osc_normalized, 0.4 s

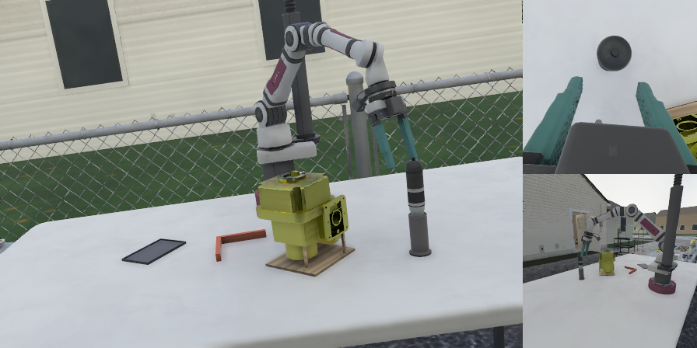R 506 263 969, 28 14 -95, 46 -89 0, 55. Camera 1689 -28 1258, -97 -2 -23, 2 99 -14

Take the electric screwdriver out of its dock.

[0.101, 0.056, -0.194, 0.000, 0.000, 0.000, -0.38]
